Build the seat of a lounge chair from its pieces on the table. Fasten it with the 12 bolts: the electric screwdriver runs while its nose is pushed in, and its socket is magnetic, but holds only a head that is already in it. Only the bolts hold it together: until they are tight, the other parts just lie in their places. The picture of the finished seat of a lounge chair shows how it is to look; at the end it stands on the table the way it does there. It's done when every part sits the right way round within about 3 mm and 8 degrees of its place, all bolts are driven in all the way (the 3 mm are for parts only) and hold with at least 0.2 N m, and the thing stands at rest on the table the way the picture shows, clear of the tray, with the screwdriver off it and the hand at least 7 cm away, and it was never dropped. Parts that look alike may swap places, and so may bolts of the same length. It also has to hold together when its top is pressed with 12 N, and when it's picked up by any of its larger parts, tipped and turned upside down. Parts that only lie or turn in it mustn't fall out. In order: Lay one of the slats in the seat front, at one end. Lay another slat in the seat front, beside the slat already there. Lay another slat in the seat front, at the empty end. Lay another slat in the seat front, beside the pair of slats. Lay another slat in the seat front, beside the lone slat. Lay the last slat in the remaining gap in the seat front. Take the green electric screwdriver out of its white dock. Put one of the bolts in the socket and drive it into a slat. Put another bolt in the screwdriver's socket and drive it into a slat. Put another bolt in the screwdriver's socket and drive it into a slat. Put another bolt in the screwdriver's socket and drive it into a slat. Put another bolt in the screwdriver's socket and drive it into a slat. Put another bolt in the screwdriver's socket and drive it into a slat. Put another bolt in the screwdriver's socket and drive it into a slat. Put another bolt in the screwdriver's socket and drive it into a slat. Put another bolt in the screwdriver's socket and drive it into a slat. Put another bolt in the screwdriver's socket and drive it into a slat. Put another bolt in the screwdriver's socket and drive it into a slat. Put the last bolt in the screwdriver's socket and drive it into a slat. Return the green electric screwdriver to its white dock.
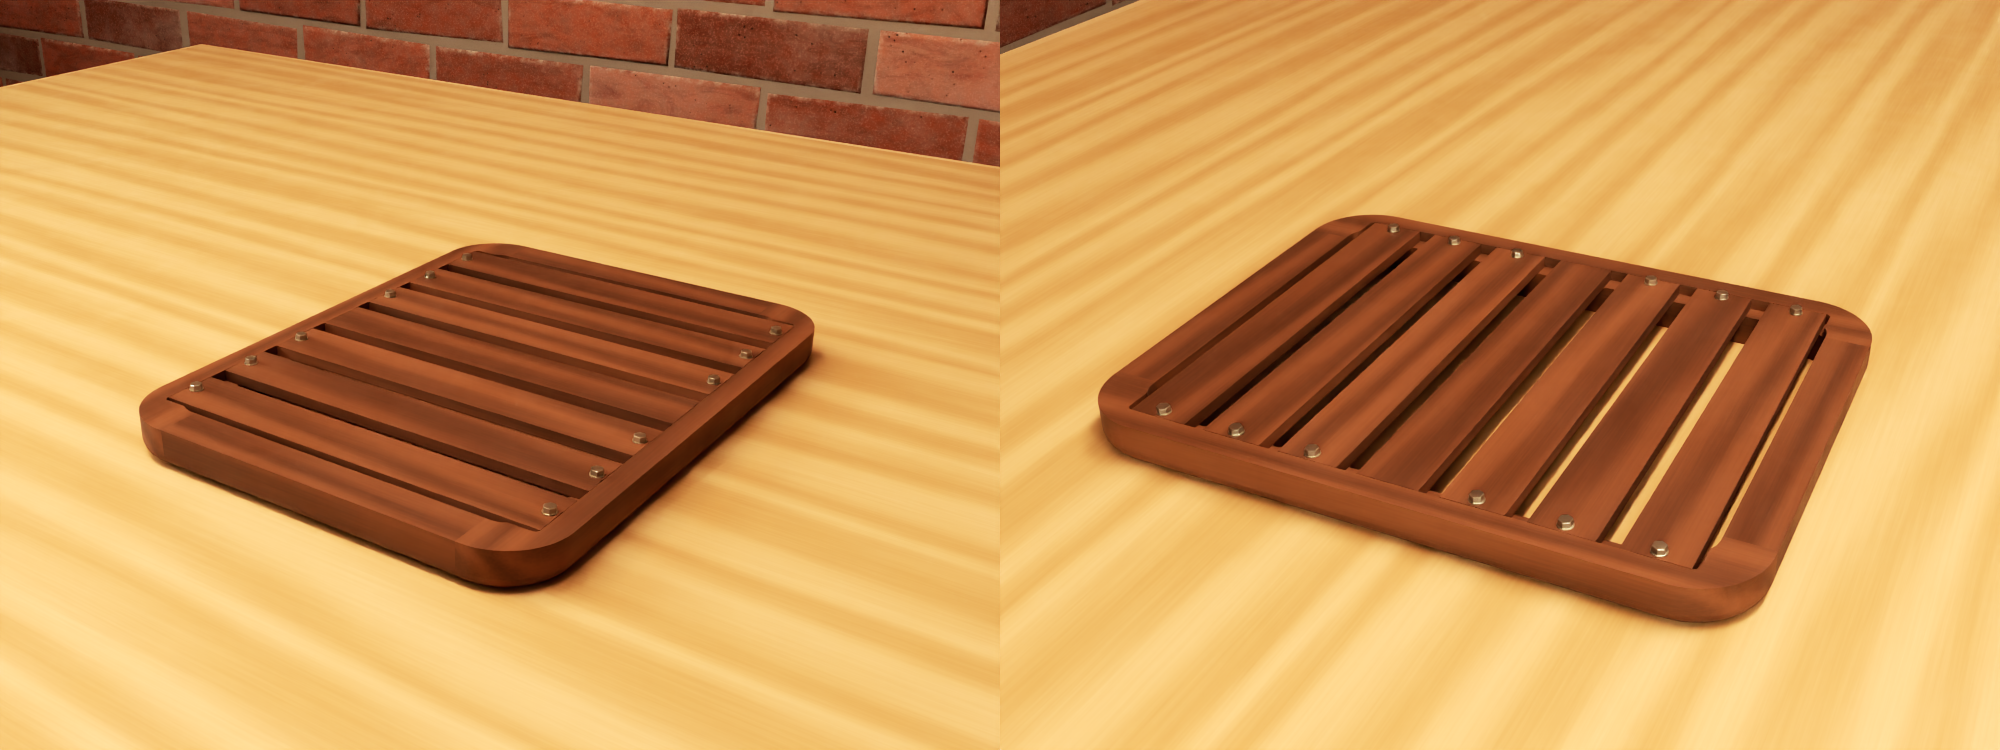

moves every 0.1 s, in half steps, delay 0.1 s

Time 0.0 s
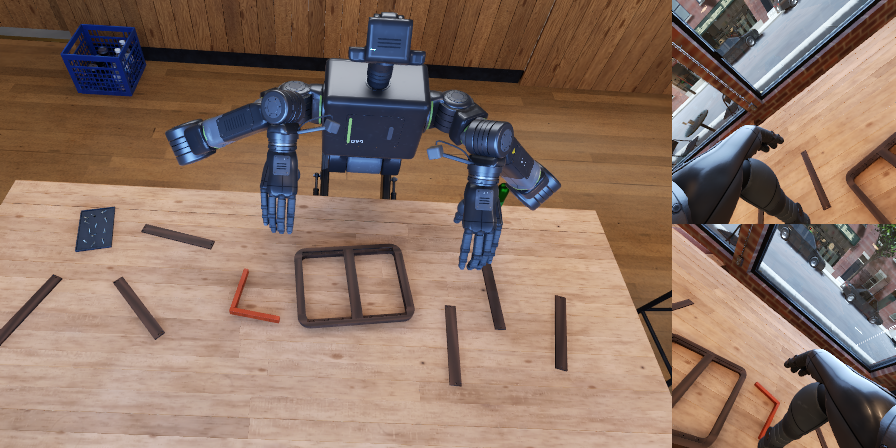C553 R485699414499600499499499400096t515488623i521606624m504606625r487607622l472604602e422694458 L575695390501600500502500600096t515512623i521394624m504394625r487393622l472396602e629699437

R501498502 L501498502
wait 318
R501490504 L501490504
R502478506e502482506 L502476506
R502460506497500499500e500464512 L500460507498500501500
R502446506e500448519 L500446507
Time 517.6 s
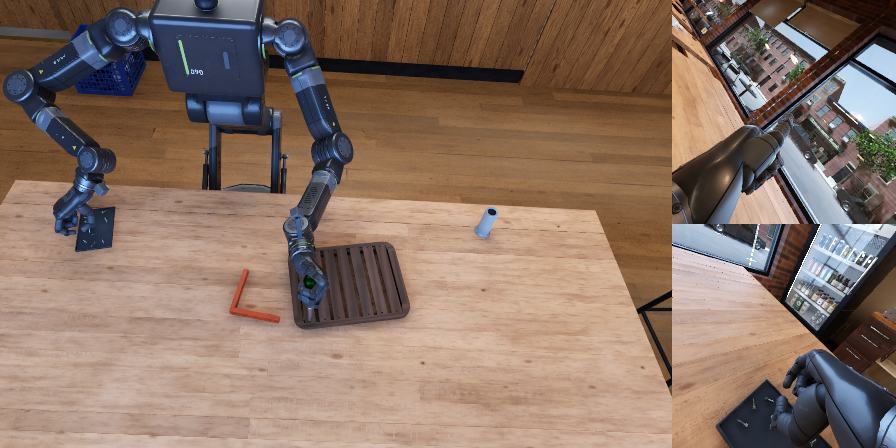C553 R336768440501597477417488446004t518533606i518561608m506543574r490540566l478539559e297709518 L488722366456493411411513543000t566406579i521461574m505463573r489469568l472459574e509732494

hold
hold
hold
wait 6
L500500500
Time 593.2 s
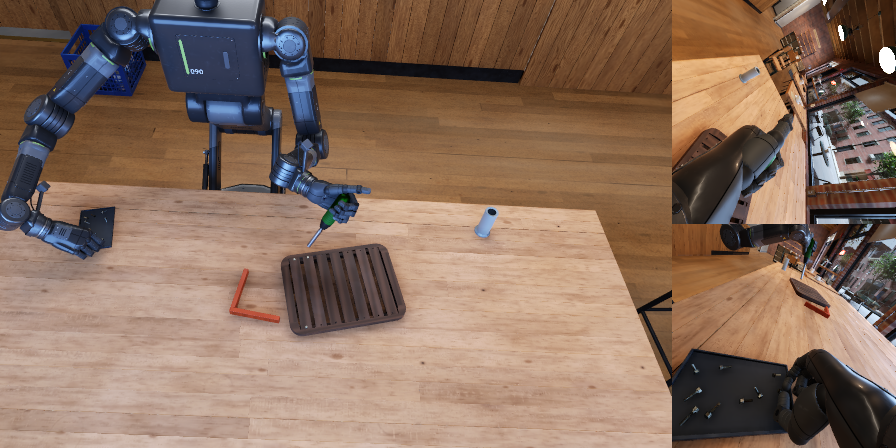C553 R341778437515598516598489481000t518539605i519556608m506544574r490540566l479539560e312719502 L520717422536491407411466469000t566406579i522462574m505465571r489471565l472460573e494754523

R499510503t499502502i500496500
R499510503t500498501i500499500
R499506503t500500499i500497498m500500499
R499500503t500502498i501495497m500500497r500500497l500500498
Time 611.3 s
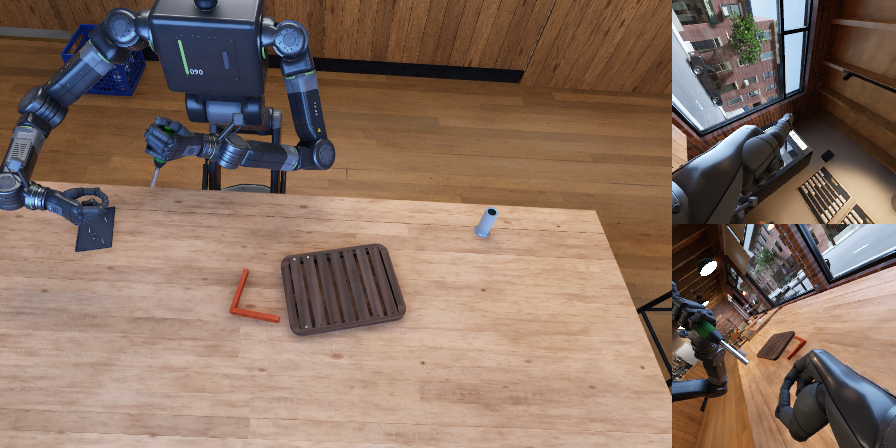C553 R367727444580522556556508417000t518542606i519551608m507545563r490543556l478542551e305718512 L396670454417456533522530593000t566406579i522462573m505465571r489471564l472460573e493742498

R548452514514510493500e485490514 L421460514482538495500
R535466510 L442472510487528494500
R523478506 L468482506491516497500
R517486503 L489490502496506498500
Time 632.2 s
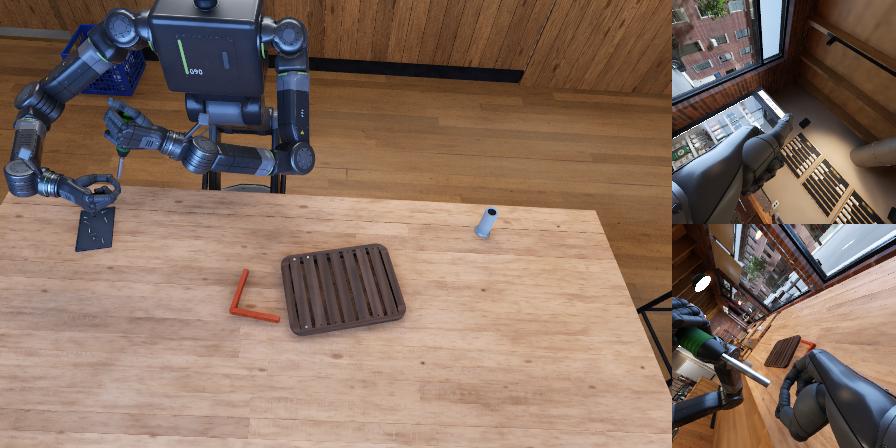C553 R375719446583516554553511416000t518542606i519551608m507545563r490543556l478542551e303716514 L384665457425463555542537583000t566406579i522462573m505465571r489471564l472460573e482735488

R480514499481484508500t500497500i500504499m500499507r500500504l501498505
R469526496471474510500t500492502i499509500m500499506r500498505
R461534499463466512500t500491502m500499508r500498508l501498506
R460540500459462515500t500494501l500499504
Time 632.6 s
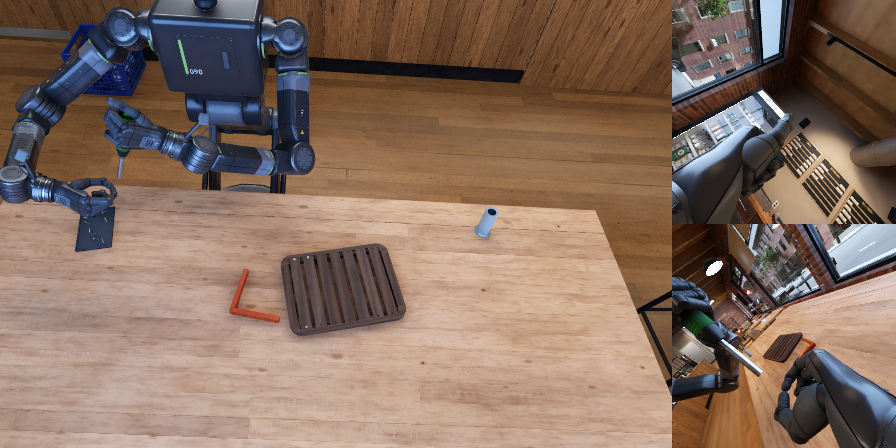C553 R369725445572531562565500424000t518536607i519559608m507544570r490541562l479539556e307716508 L384665457425463555542537583000t566406579i522462573m505465571r489471564l472460573e482735488

R461540499458464516500m499500504r500499503l500500503
R462540501458464516500r500500502
R462540504458462516500m500500501r500500501l500500501
R460540505458462516500
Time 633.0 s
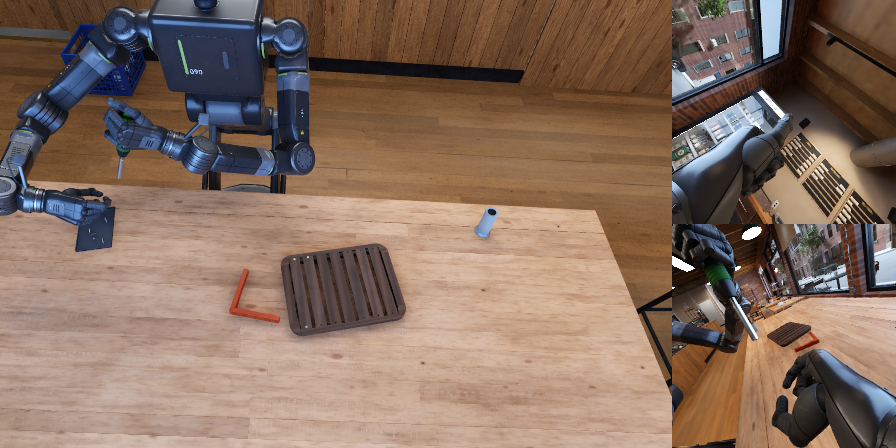C553 R361733445554553565580490441003t518533607i518560608m506543574r490540566l479539559e310715502 L384665457425463555542537583000t566406579i522462573m505465571r489471564l472460573e482735488

R460542505458462516500
R460540505458464516500
R461538506458464516500
R459536507458464513500
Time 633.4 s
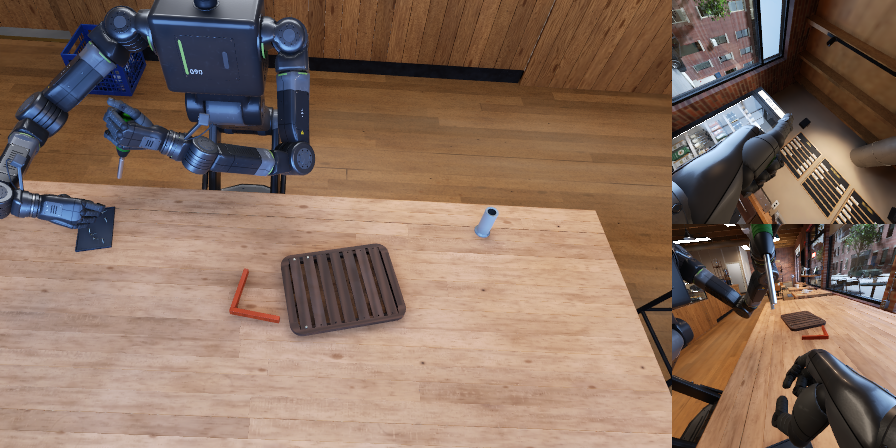C553 R350744446529578556594486470003t518533607i518560608m506543574r490540566l479539560e312712498 L384665457425463555542537583000t566406579i522462573m505465571r489471564l472460573e482735488

R459538507458462513500
R457540507458462516500e484490508
R457544507458464516500
R458552506459466515500
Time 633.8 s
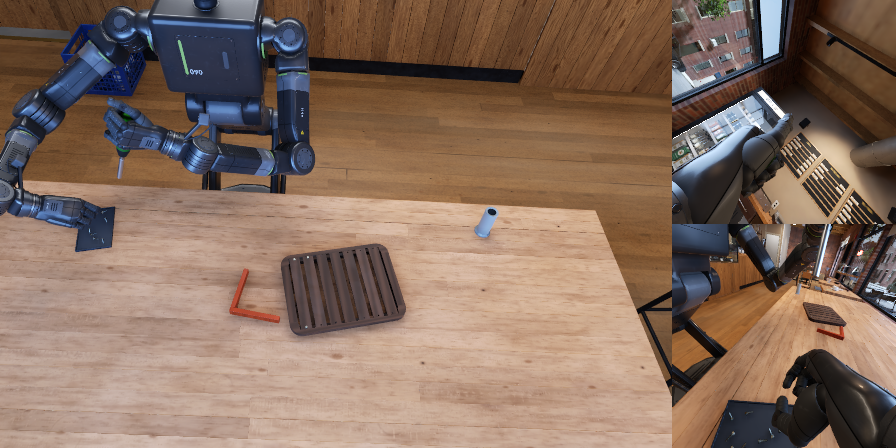C553 R341753446508593537600492498003t518533607i518560608m506543574r490540566l479539560e309711500 L384665457425463555542537583000t566406579i522462573m505465571r489471564l472460573e482735488

R464562504463466512500
R476558504475476509500
R489542502
R497526502497498502500
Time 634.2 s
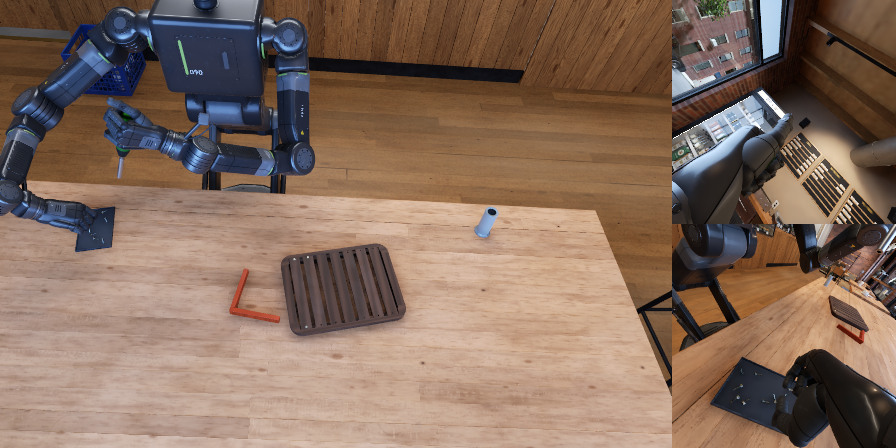C553 R335765446498598520599499515003t518533607i518560608m506543574r490540566l479539560e308713503 L384665457425463555542537583000t566406579i522462573m505465571r489471564l472460573e482735488

R501516502
R502508503
R502504503
hold
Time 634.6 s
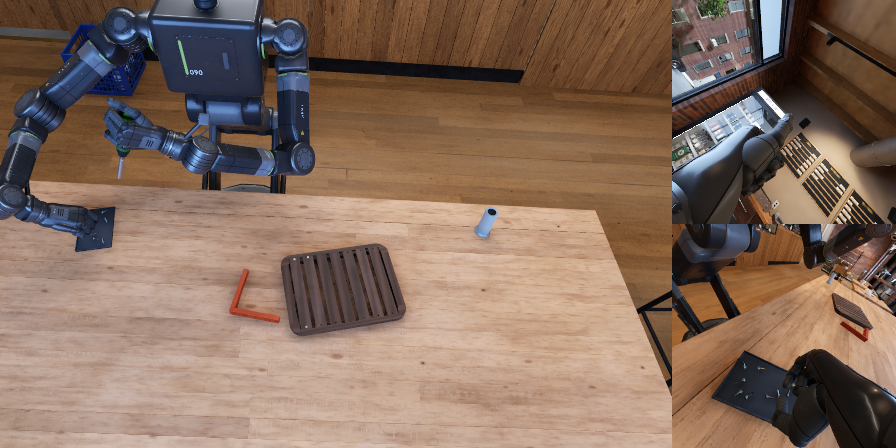C553 R334767446497598520599499516003t518533607i518560608m506543574r490540566l479539560e308714503 L384665457425463555542537583000t566406579i522462573m505465571r489471564l472460573e482735488

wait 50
R502502503
R503516508
R502528511499500498500
R502534513
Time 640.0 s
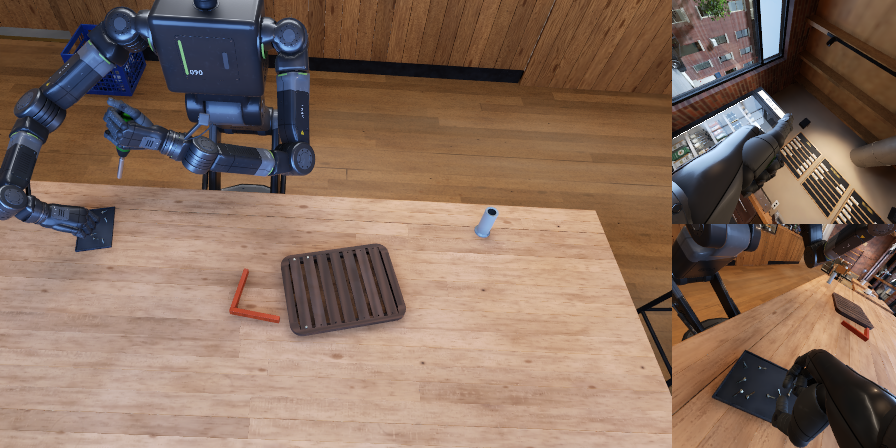C553 R334770446498598520599499515003t518533607i518560608m506543574r490540566l479539560e308715504 L384665457425463555542537583000t566406579i522462573m505465571r489471564l472460573e482735488

R500530512
R501526509
R501522504
R499516503
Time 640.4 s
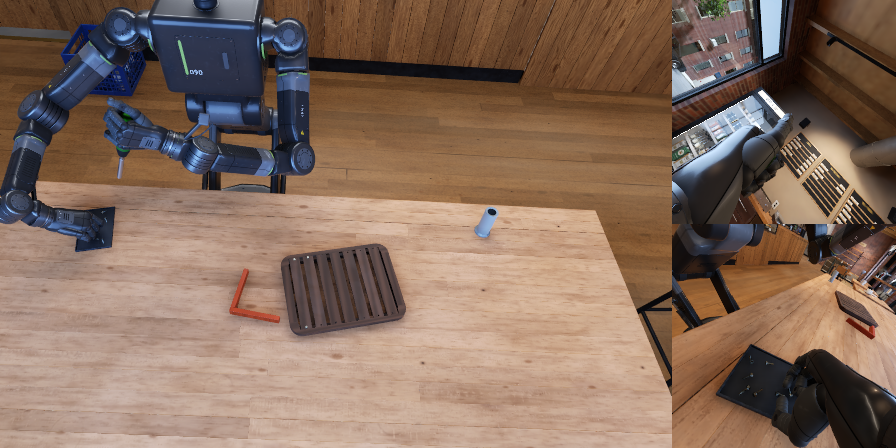C553 R334776448498598519599499515003t518533607i518560608m506543574r490540566l479539560e309717505 L384665457425463555542537583000t566406579i522462573m505465571r489471564l472460573e482735488

R499512503
hold
hold
Rt499501500
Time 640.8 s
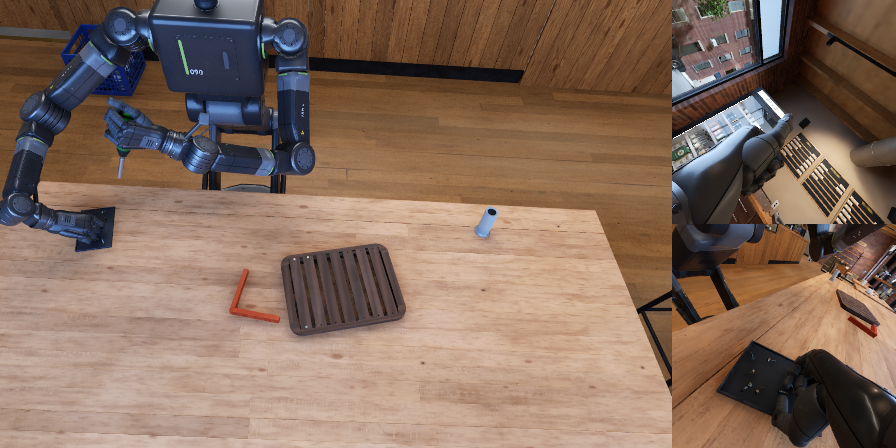C553 R334778448498598519599499516003t518534606i518560607m506543574r490540566l479539560e310718505 L384665457425463555542537583000t566406579i522462573m505465571r489471564l472460573e482735488

R501508504t500502499i500498499m500500499r500500499l500500499
Rt500504498i501496498m500500497r500500497l500500498
Rt500505498i501494498l501500497
Rm500500497r500500497
R502506503t500504500m500500497r500500497l501501497
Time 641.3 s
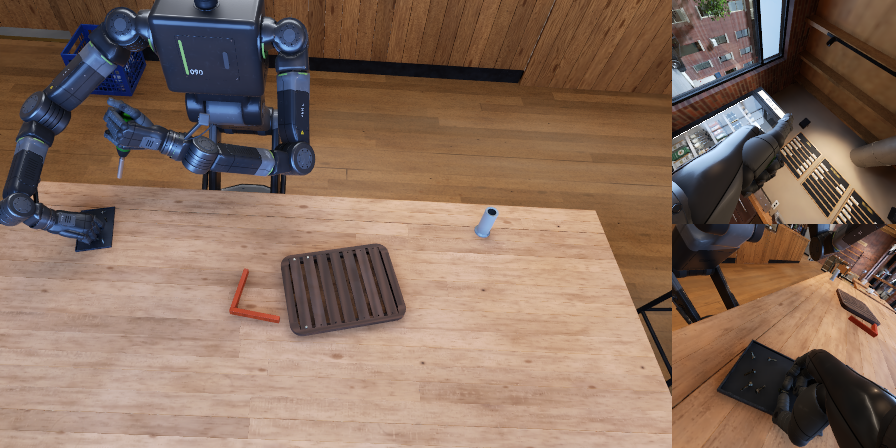C553 R334778448498598519599499516000t518537604i519556606m506543572r490540564l479539558e310718505 L384665457425463555542537583000t566406579i522462573m505465571r489471564l472460573e482735488

Ri500498500m500500497r500500497
Rt500504500m500500497r500500497l500500498
R505502504i500498500m500500497r500500497l500500498
R505498504m500500497l500500498
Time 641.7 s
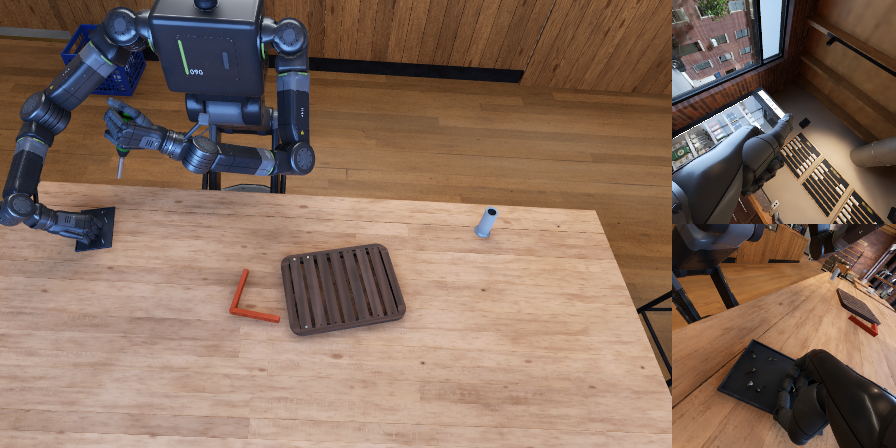C553 R334778448498598519599499515000t519539604i519553605m507543567r490540560l479540554e310718505 L384665457425463555542537583000t566406579i522462573m505465571r489471564l472460573e482735488

R505494504t499504499i500497499m500500497r500501498l500501498
R502488503m500501498
R502482503t500504499m500501498r500501498l500501499
R501476502t500504498i501496498r499501499l500501499
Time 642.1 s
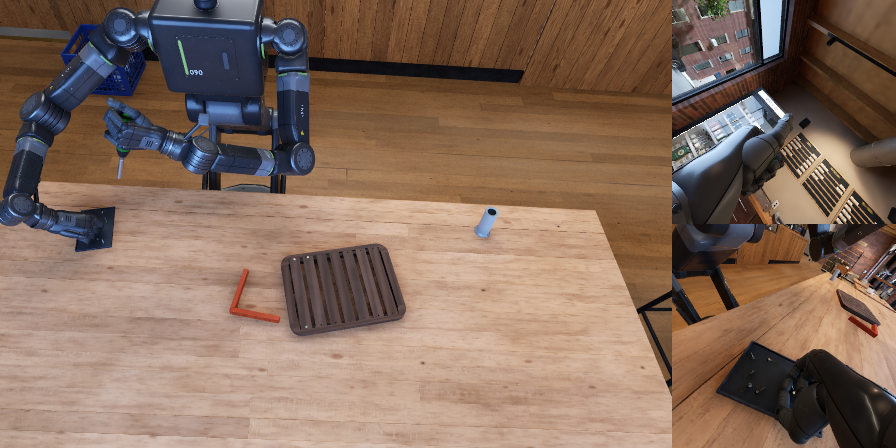C553 R334777448498598519599499516000t518540605i519554606m507544564r490541557l479541552e309717505 L384665457425463555542537583000t566406579i522462573m505465571r489471564l472460573e482735488

R502478503m500501499
Ri501495498r500502499
R503494501
Rr500501499
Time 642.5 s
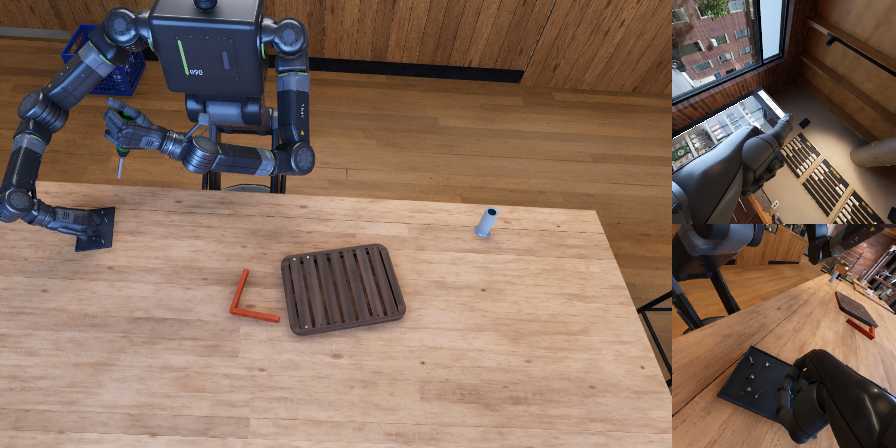C553 R334774448498598519599499515000t518540605i519553607m507545563r490543556l478542551e308717505 L384665457425463555542537583000t566406579i522462573m505465571r489471564l472460573e482735488

Rt501505498
hold
hold
hold
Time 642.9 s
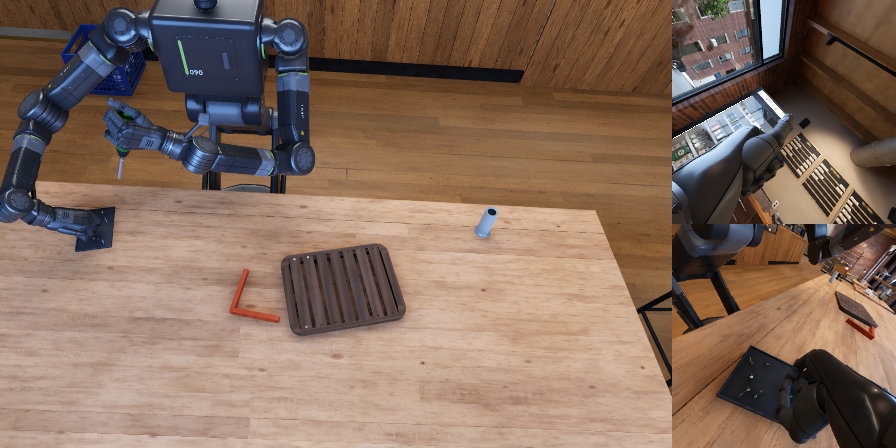C553 R334774448498598519599499515000t518540605i519553607m507545563r490543556l478542551e308717505 L384665457425463555542537583000t566406579i522462573m505465571r489471564l472460573e482735488

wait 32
Ri501495497
Rt501504498
hold
hold
hold
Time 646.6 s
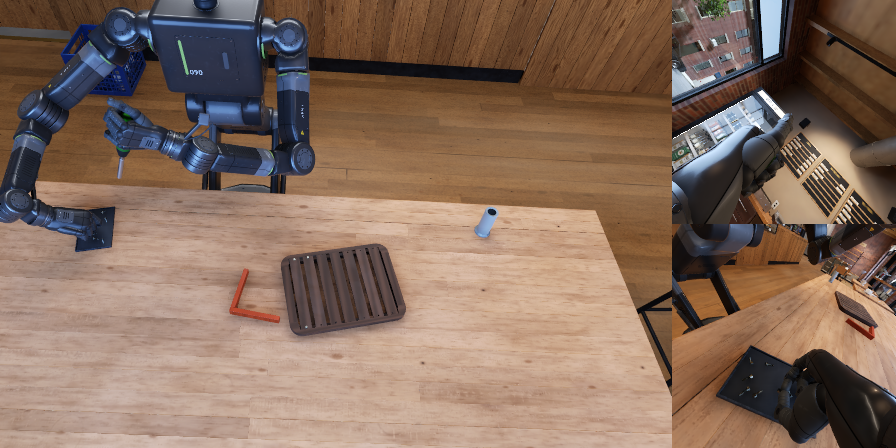C553 R334774448498598519599499515000t518540605i519553607m507545563r490543556l478542551e308717505 L384665457425463555542537583000t566406579i522462573m505465571r489471564l472460573e482735488

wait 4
R502496503 L504496502
R502478503e491486501 L513490501499498503500
R501456502500502500500 L526482500500498507500
R508434497506508498500 L549484494503496512500
R517424496515514497500 L566494488505496518500e505530533
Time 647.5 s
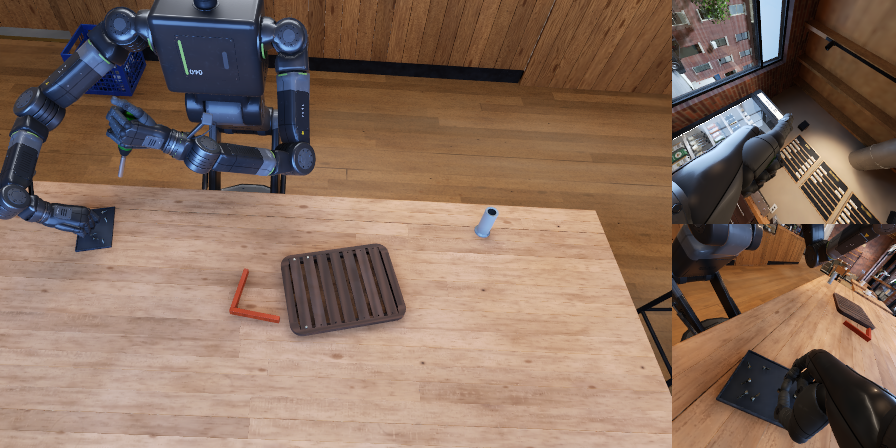C553 R334769448499598520599499515000t518540605i519553607m507545563r490543556l478542551e307714506 L387663456426460554540538583000t566406579i522462573m505465571r489471564l472460573e482736489

R524428494521518496500 L561512487504496517500
R526442495524522494500 L539526494502498511500
R524458496524522494500 L516522499
R524466496526522495500 L505510504
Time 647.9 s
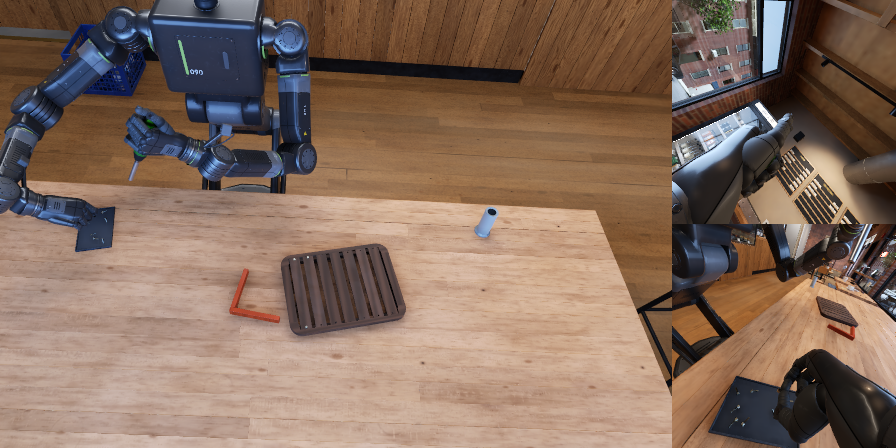C553 R340756447506594535600493499000t518540605i519553607m507545563r490543556l478542551e308712502 L397666453428452550534538586000t566406579i522462573m505465571r489471564l472460573e483743496

R527472494524522496500
R529478493523522495500
R526480495523522495500
R524478496523522495500
